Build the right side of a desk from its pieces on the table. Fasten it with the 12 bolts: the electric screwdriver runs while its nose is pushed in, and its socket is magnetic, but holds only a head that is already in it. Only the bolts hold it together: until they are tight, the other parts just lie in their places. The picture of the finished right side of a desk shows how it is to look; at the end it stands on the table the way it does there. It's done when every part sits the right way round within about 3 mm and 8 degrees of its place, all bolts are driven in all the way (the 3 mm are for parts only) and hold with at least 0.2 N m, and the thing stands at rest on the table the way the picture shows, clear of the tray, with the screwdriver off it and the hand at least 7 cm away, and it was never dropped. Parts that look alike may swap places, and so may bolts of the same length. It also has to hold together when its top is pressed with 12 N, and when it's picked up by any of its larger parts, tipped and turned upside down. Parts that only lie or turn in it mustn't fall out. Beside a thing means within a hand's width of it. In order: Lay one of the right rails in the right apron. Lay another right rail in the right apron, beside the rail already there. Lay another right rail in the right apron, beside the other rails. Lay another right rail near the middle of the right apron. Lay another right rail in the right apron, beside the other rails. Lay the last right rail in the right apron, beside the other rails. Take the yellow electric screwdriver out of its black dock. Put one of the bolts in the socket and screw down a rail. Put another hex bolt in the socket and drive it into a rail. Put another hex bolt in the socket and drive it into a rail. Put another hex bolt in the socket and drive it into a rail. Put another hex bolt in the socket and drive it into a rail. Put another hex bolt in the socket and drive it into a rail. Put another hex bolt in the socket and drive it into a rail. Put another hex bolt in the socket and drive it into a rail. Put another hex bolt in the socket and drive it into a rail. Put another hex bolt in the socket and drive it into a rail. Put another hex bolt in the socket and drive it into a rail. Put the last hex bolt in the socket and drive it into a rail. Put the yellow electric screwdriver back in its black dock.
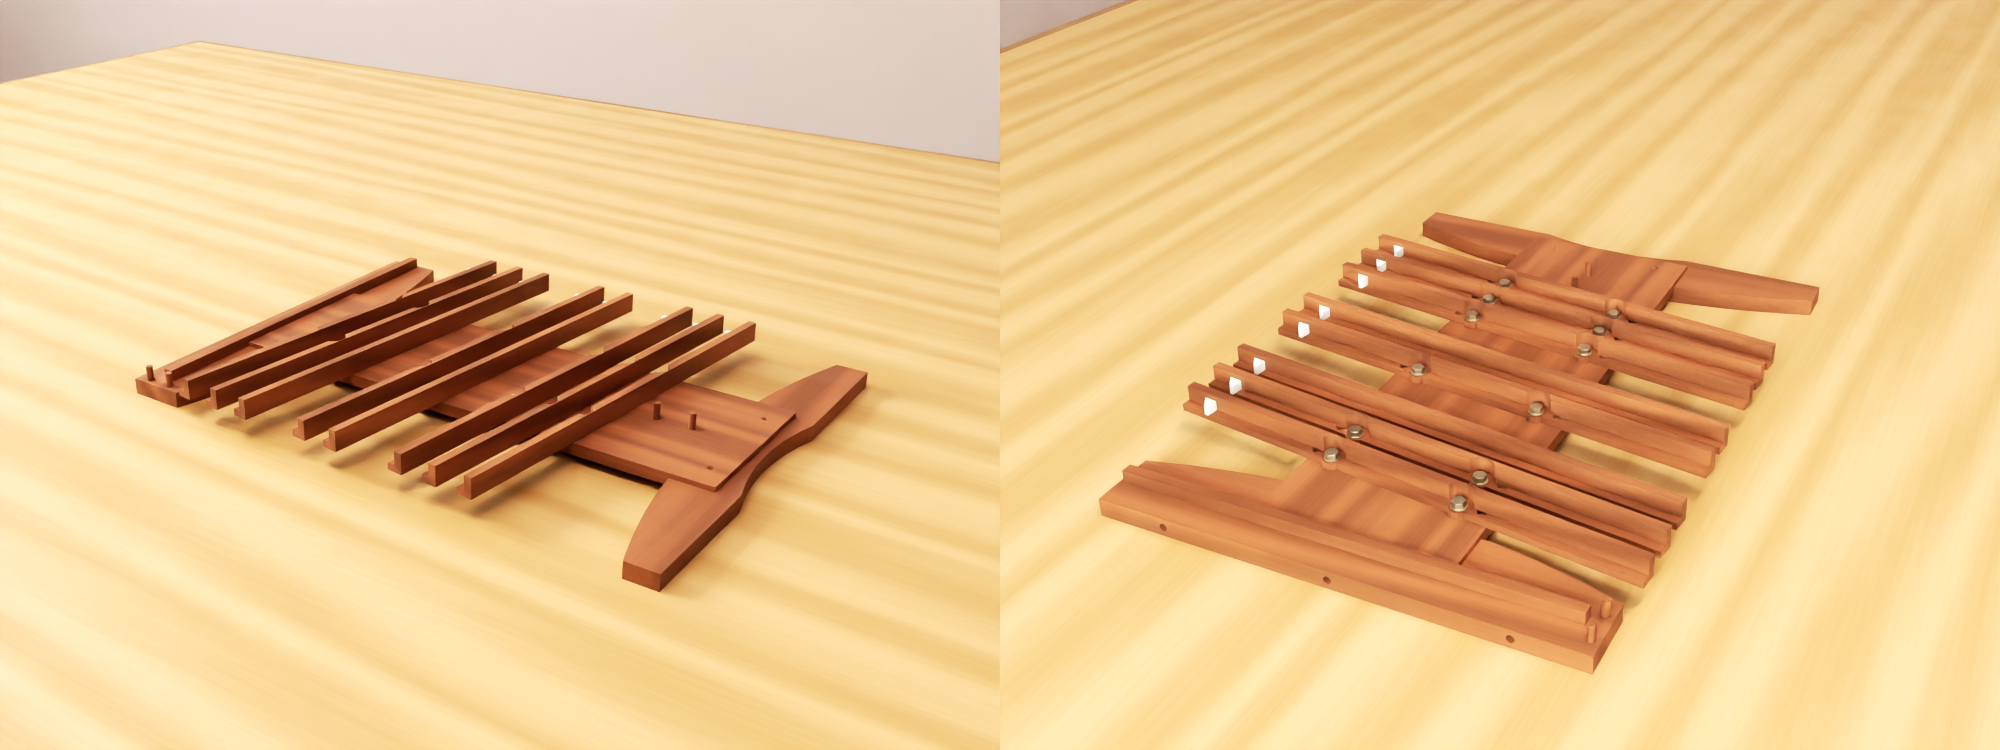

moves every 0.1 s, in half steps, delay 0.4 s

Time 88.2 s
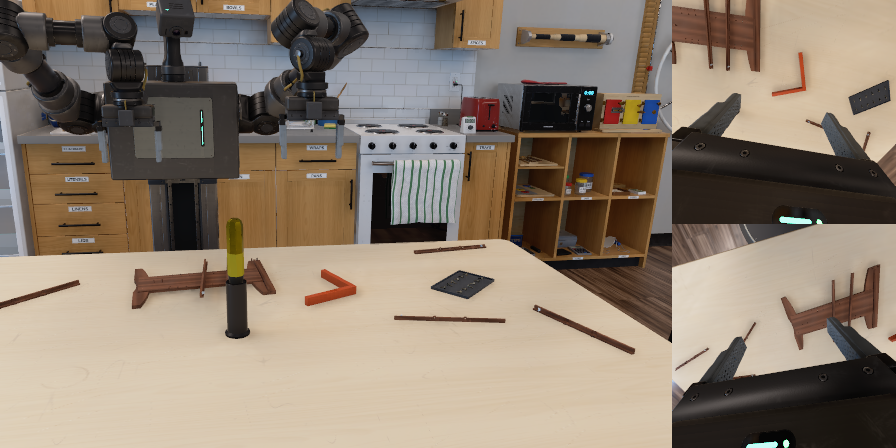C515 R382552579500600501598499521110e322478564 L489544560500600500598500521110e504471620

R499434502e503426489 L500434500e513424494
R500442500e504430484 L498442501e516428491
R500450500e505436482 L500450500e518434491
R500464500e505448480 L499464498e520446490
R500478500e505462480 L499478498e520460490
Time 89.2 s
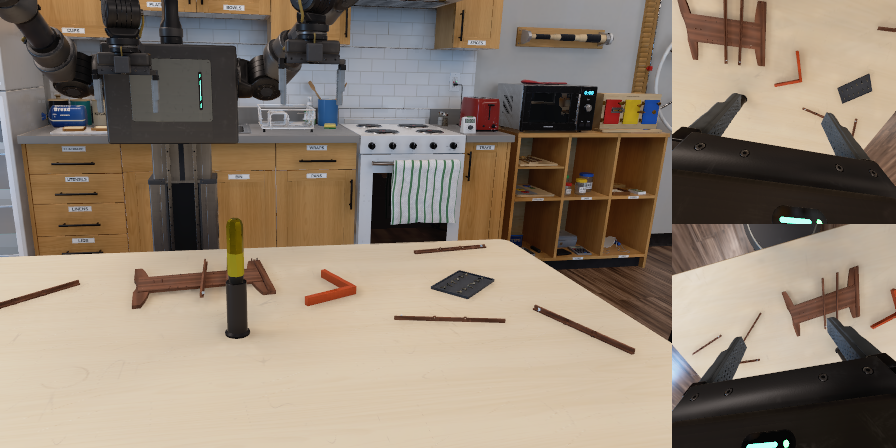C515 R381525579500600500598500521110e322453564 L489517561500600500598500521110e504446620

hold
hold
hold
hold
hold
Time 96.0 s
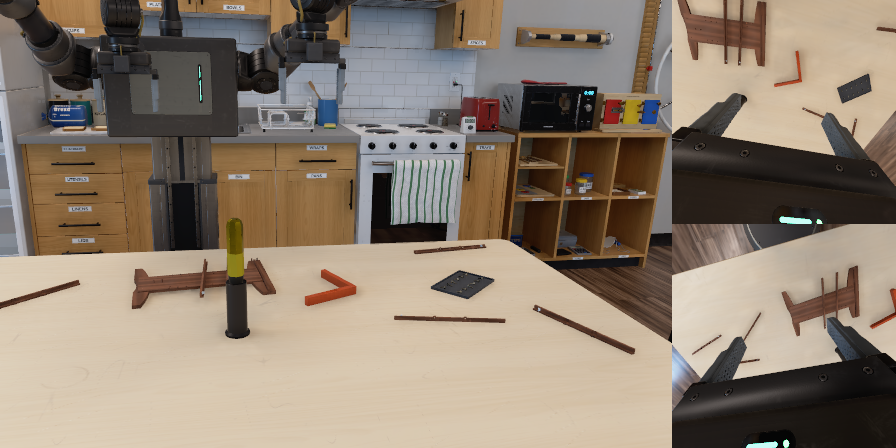C515 R381525579500600500598500521110e322453564 L489517560500600500598500521110e504446620

R474548474500564500460e476488511
R474550472500570500460
R474552472499572498500e479526483
R473554470499572498500
R473554470500572500500
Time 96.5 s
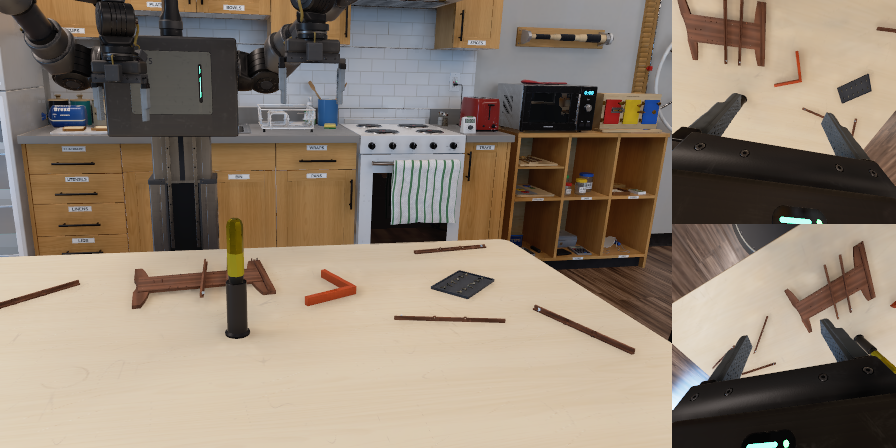C515 R378532575500600500599500488079e317449566 L489517561500600500598500521110e504446620

R471552471500574500500
R471552469500574500500
R471552469498572501500
R471552469498572501500e478538487
R471552471500572500500
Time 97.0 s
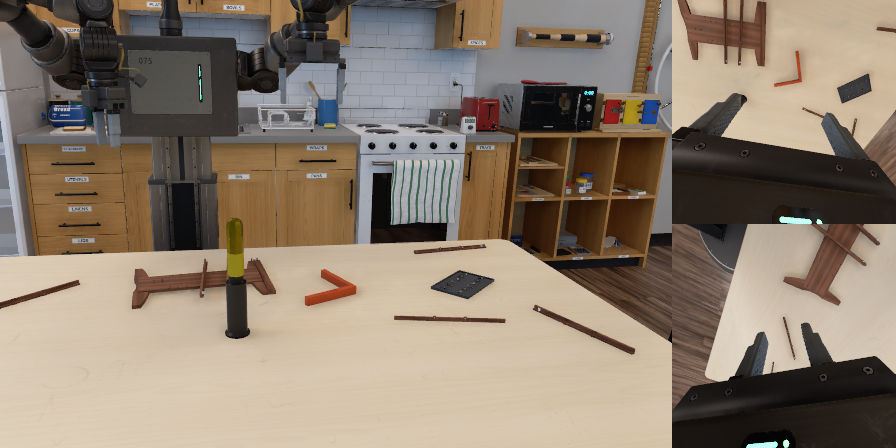C515 R371546568500600501572500431046e312458561 L489517560500600500598500521110e504446620

R473552470500572500500
R471554471500572500500
R469556469498572501500
R469556469498572501500
R471552469498572501500e478540494
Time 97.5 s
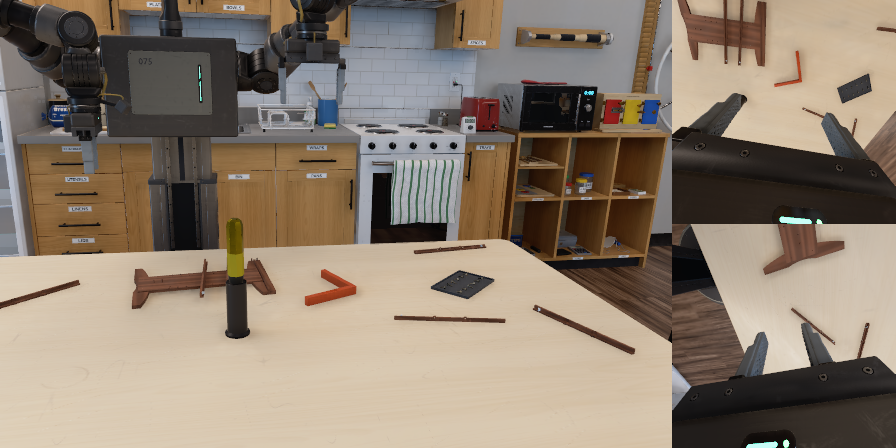C515 R363561559500600501508501400046e305470557 L489517560500600500598500521110e504446620

R471550471500572500500
R471550471499572498500
R471552471500574500500
R474550472498572501500
R476550471498572501500e487536497
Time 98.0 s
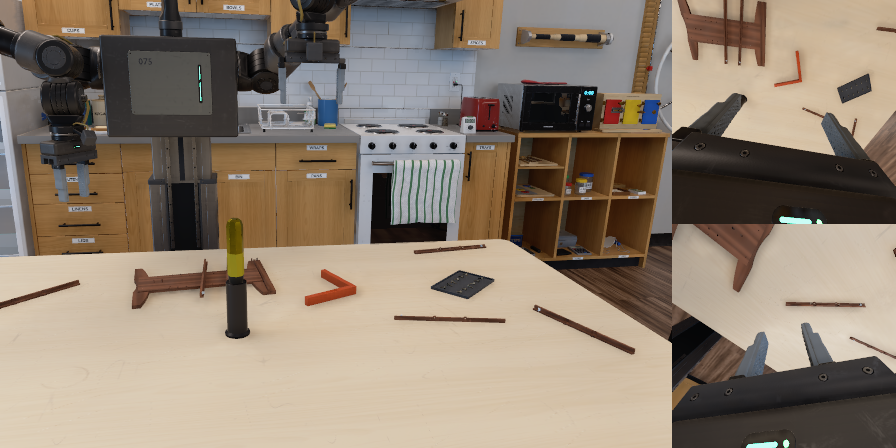C515 R356574552500600500452500413046e299481555 L489517560500600500598500521110e504446620

R475552469498572501500
R473554470500572500500
R474554472500572500500
R473550470500572500500
R473552470498572501500
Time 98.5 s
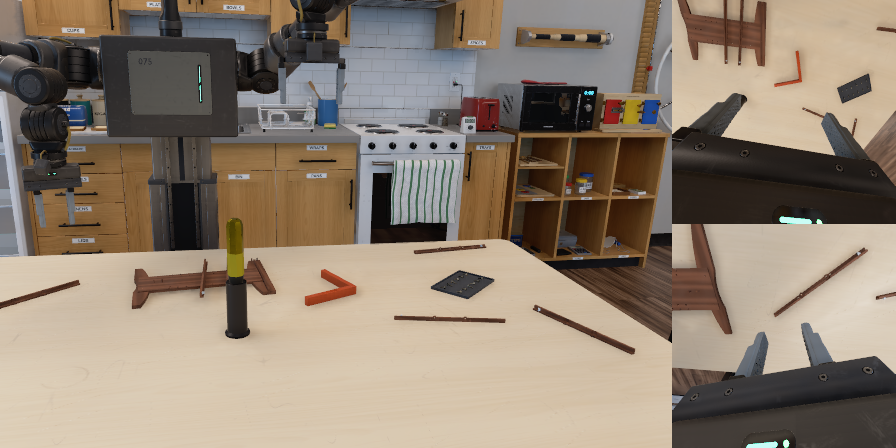C515 R348588543500600500406500467046e295492554 L489517560500600500598500521110e505445620

R476552471498570501500
R478552473498564501500
R481550476500554500500
R485546483500540500500
R489534491498524501500
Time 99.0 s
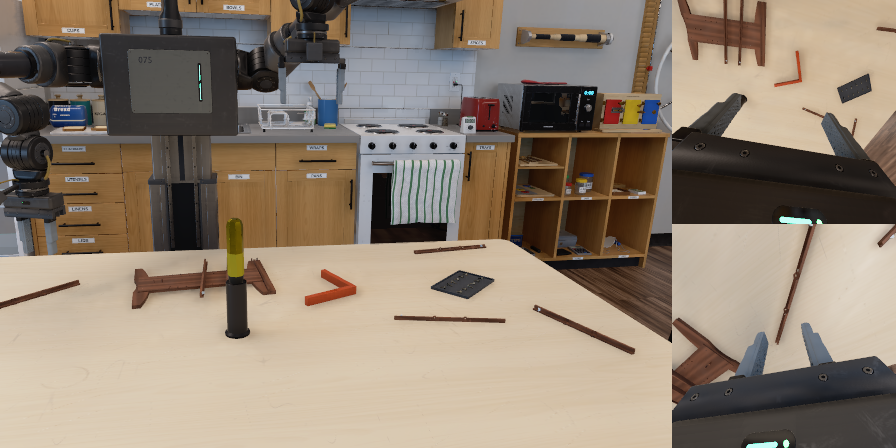C515 R342601536500600500403500524046e291504555 L489517560500600500598500521110e505445620

R495522495
R499512498
R500504500499500498500
hold
R500500500500500500500
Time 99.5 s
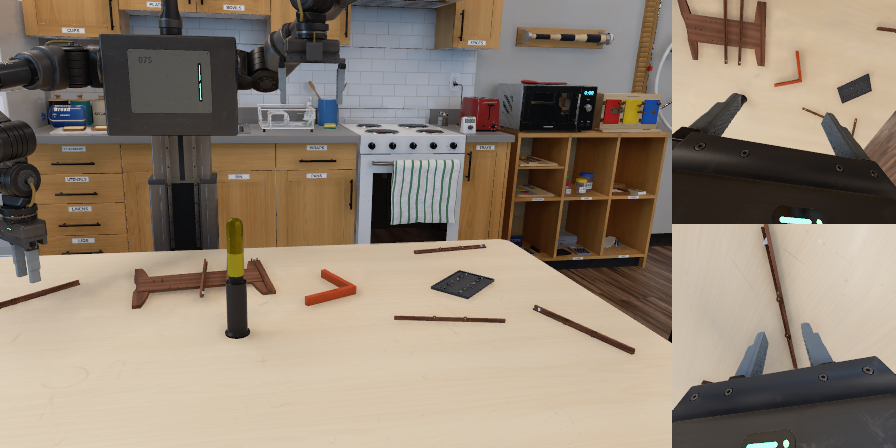C515 R338612531500600500419500558046e291513555 L489517560500600500598500521110e505445620

hold
R501500502
hold
hold
hold
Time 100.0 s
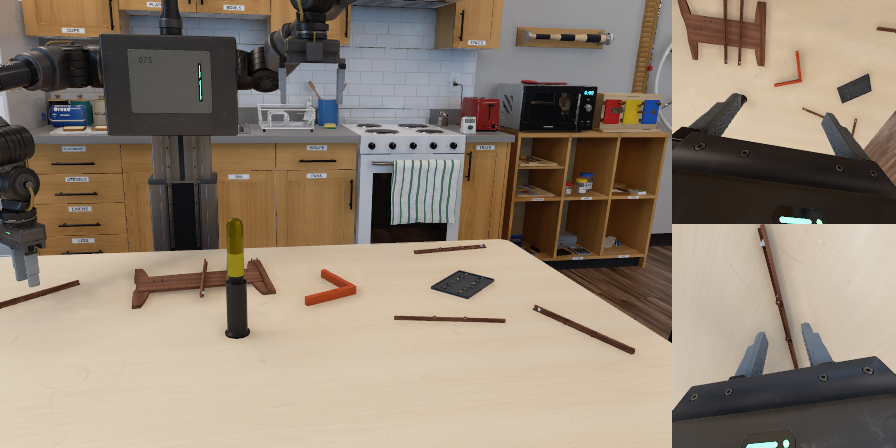C515 R338613531501600500419501558046e291513556 L489517560500600500598500521110e505445620

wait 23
R500500500500500500463
R498504501
R498508501
R496516501
R496522501
R497524503500498500500
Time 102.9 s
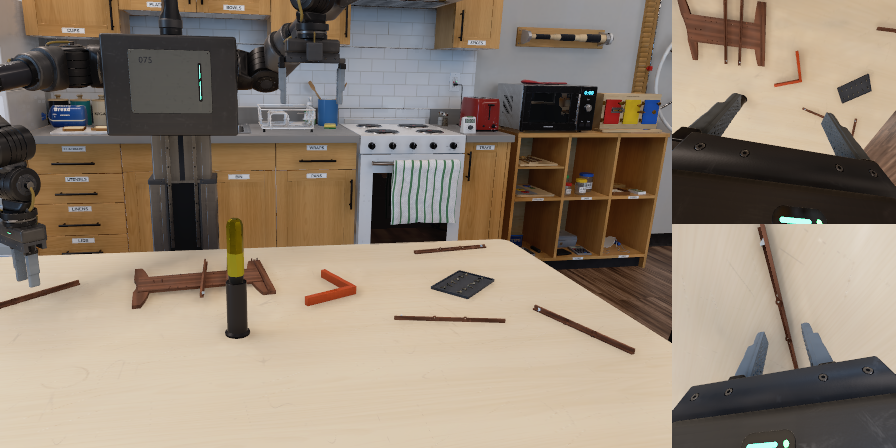C515 R338614531501600500419501558045e291513556 L489517560500600500598500521110e505445620

R497520503
R498516501
R498514501
R500514500
R498512501
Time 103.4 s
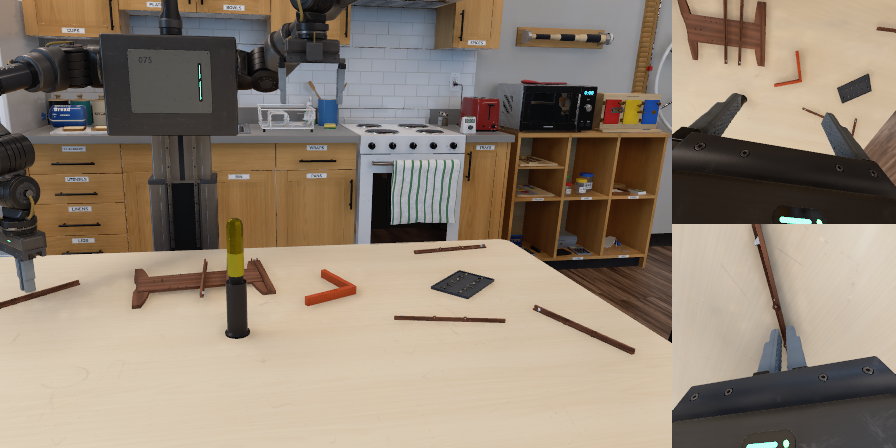C515 R337619532500600500418500558009e291516556 L489517560500600500598500521110e505445620

R498508499
R498504499
hold
hold
hold
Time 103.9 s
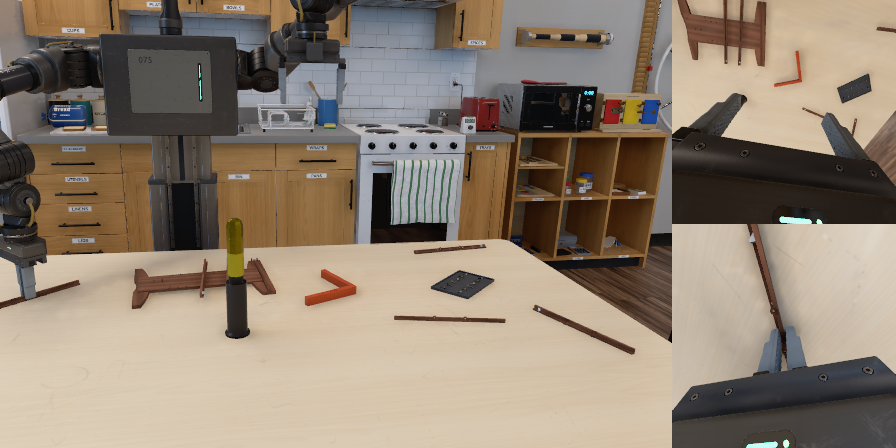C515 R337622532500600500418500558009e292519556 L489517560500600500598500521110e505445620

hold
hold
hold
hold
hold
hold
R500500500
R500500500500500500491
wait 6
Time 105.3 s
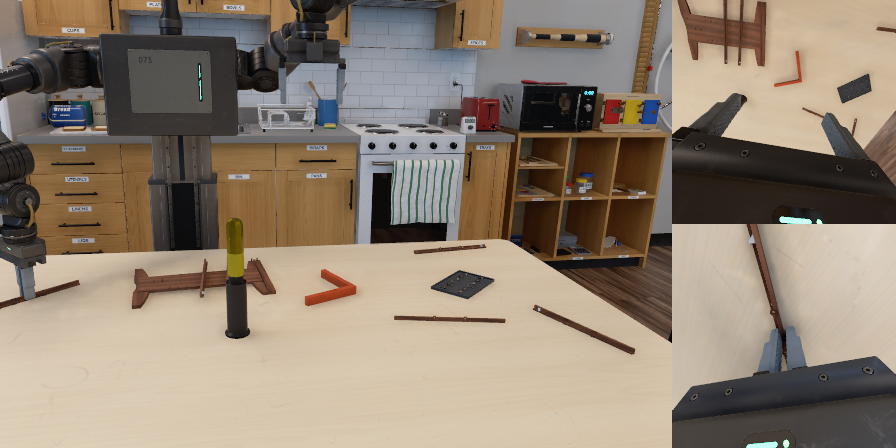C515 R337622532501600500418501558009e292519556 L489517560500600500598500521110e505445620

hold
R500496500
R500492500
R500484500
R500474500
R501472502
R501476504
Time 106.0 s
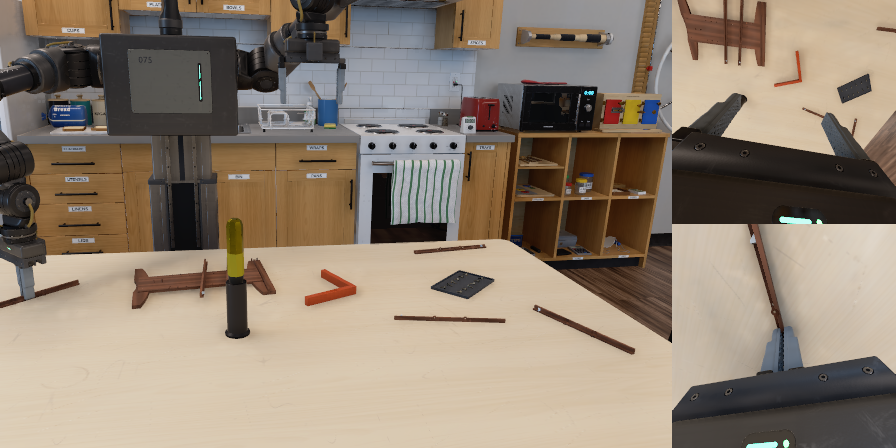C515 R337622532501600500418501558003e292518556 L489517560500600500598500521110e505445620

R501486502
hold
hold
hold
hold
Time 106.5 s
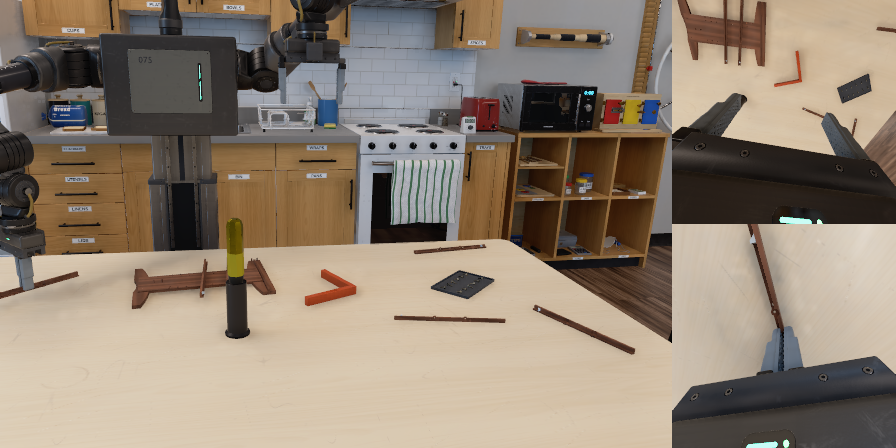C515 R337616532501600500418501558003e290515556 L489517560500600500598500521110e505445620

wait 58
R501496502
R503490503
R511482503500498500500
R527476509500492500500
R548476516500484500500
R573482524502476499500
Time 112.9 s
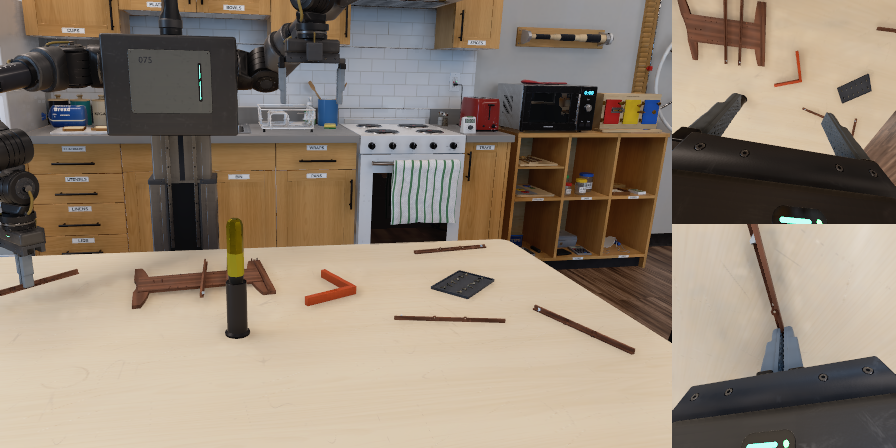C515 R337615532501600500418501558003e290514556 L489517560500600500598500521110e505445620

R589488530502470499500
R599494535500466500500e582496482
R599496535500466500500
R603498534500464500500
R605498534500466500500
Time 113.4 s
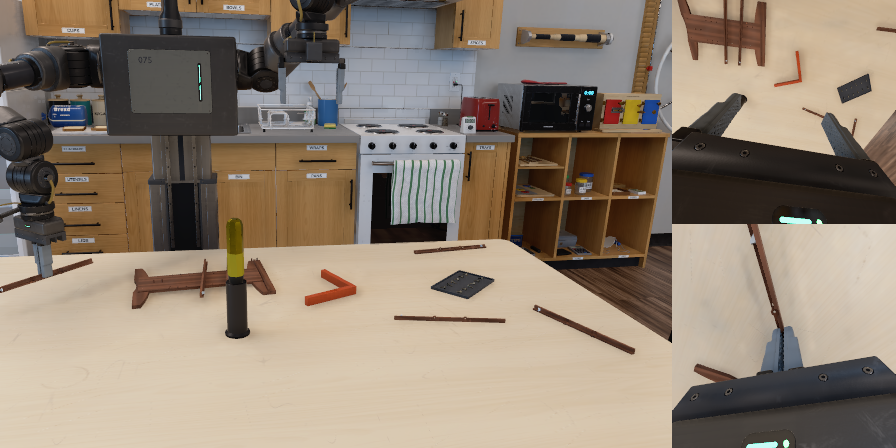C515 R351610537501600500410501544003e300512553 L489517560500600500598500521110e505445620

R607496535500466500500
R607494535499466498500
R607496535499466498500e602496510
R605500536499466498500
R596506532500468500500
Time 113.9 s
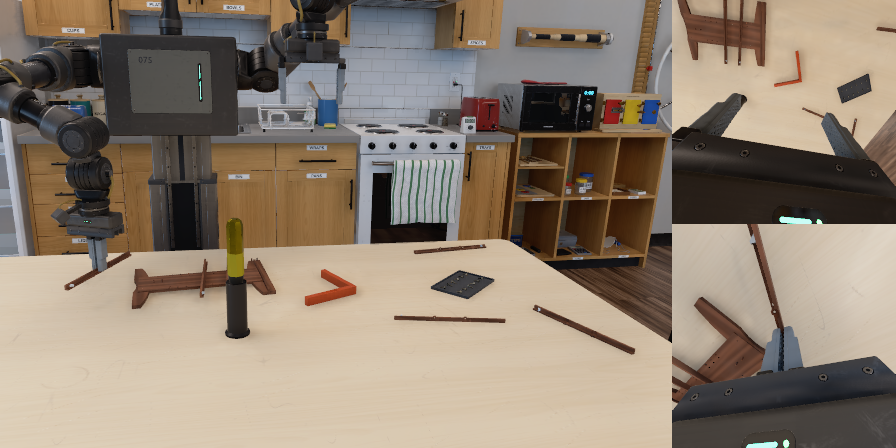C515 R378609546500600501401500514003e324512551 L489517560500600500598500521110e504445620

R580514526500474500500
R552520517499482498500
R530522511499488498500
R512520505
R504514501
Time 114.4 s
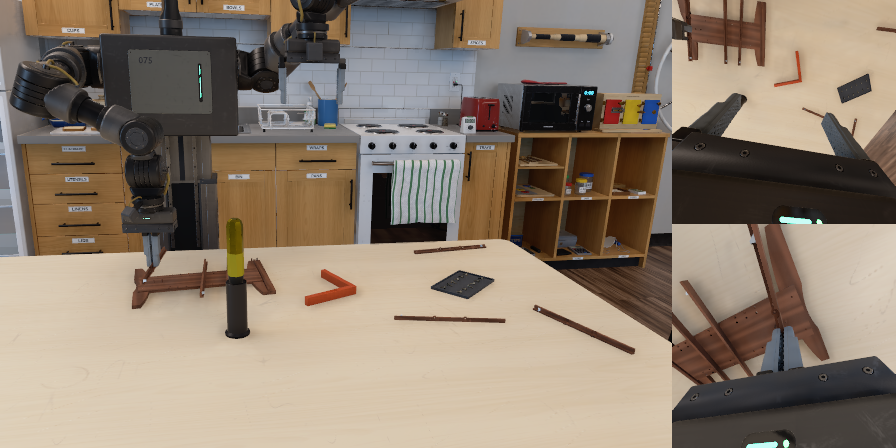C515 R405611555501600501401501484003e348513555 L489517560500600500598500521110e504446620

R500506500
hold
hold
hold
hold
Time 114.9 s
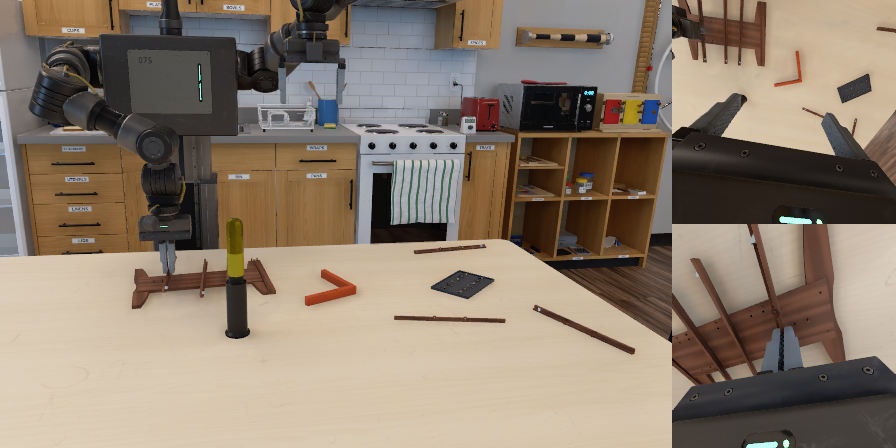C515 R407614556501600501402501480003e353516557 L489517560500600500598500521110e504446620

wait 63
R500502500
R500506500
R501512502499498502500
R501516502
R501518502
R500514500
R500508500
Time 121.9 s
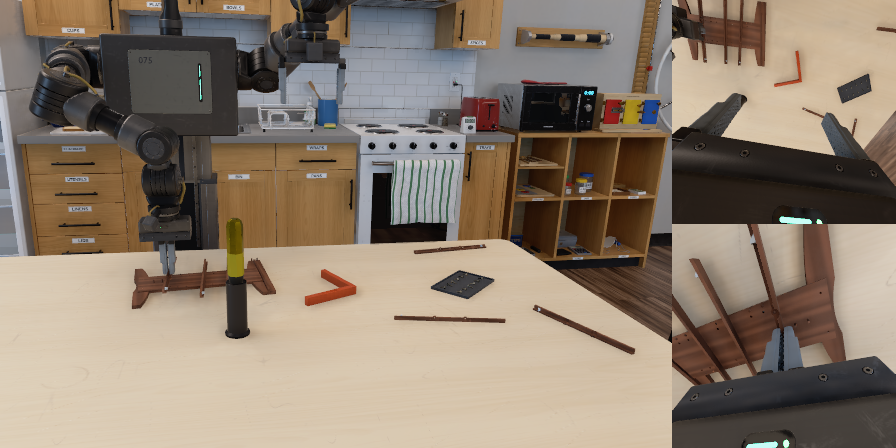C515 R407615556501600501402501480003e353517558 L489517560500600500598500521110e504446620

R500506500
R500506500
R500506500
hold
hold
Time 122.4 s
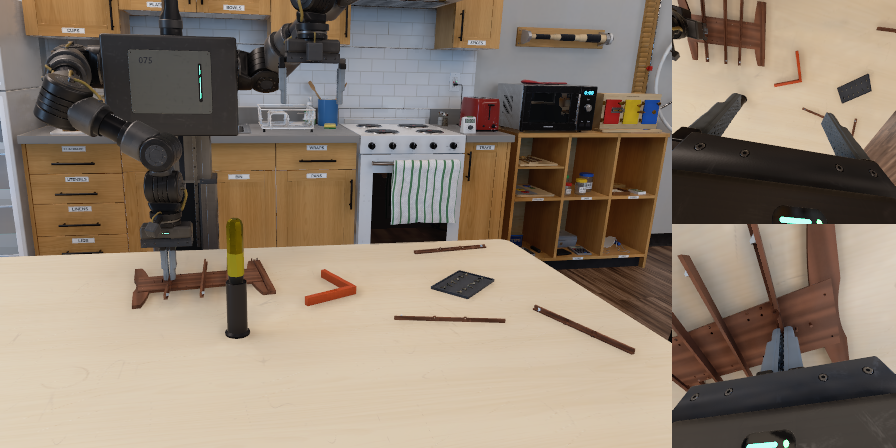C515 R407619556500600500402500480003e354519558 L489517560500600500598500521110e504446620

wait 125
R501500502
R501500502500500500515
R501498502500498500506
hold
R500500500500500500500
hold
R500500500
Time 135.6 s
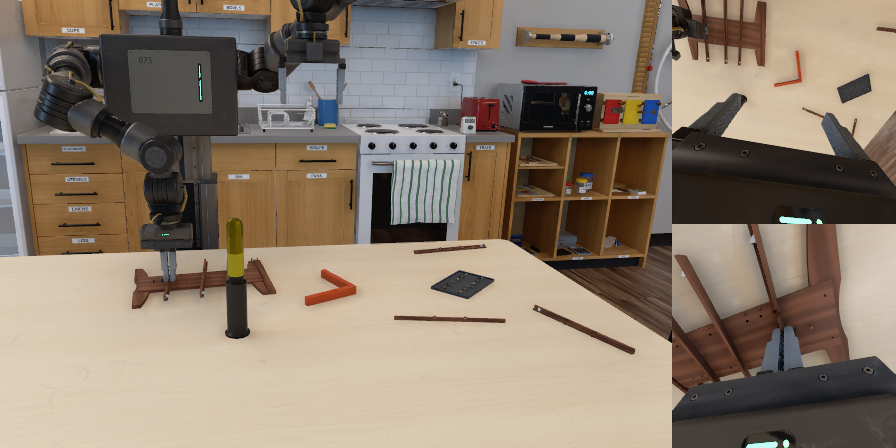C515 R407619556500600500402500480004e354519558 L489517560500600500598500521110e504446620

R501496502
R501488502
R496478499500502500537
R484466494500504500500
R466458489500508500500
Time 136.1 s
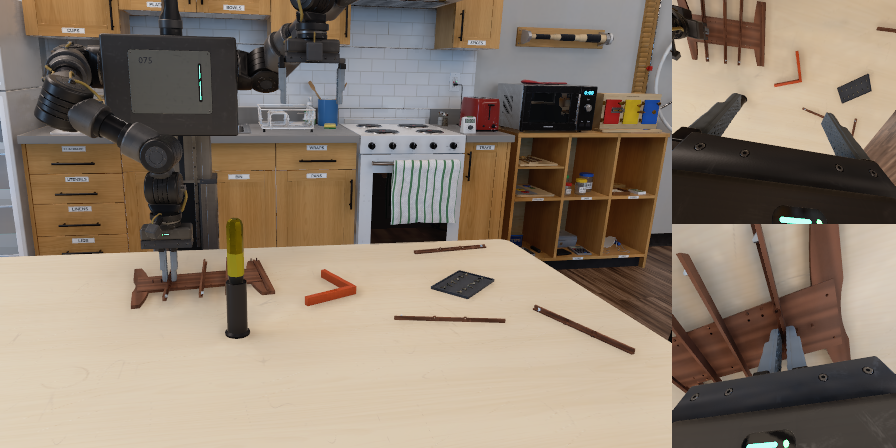C515 R407619556500600500402500479009e354519558 L489517560500600500598500521110e504446620

R443458480500514500500
R422462473500520500500
R408468467501526502500e411470477
R401470465502528499500
R397472464502528499500
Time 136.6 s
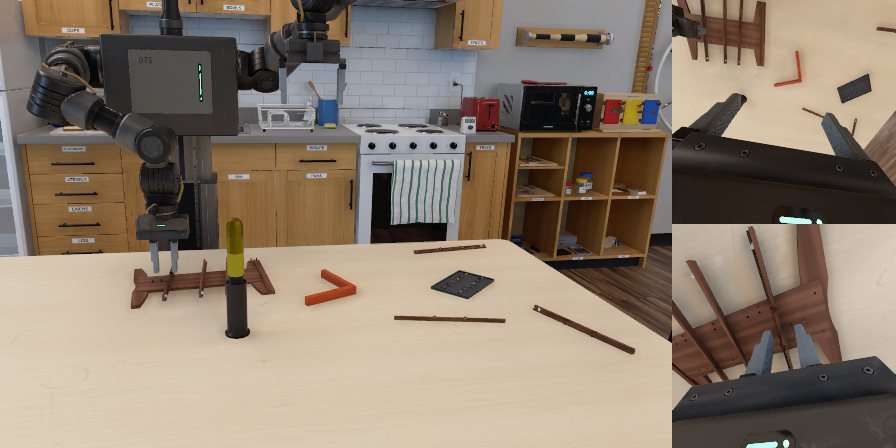C515 R401610554500600500401500485046e346514555 L489517560500600500598500521110e504446620

R399474463500526500500
R397476464501528502500
R395478466501528502500
R395484466500528500500e405480509
R394488467500528500500
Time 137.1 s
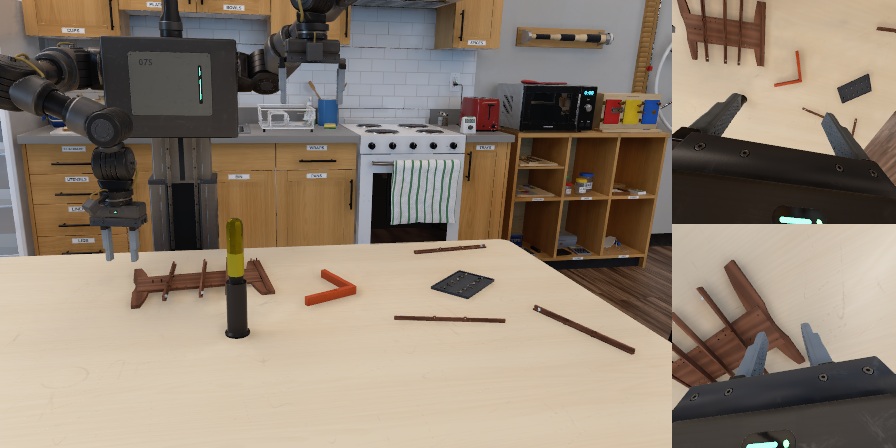C515 R379603546501600500400501506046e321507550 L489517560500600500598500521110e504446620

R394492467500528500500
R395496466500528500500
R395500466500528500500
R393502465501528502500
R393506465501528502500e436496526
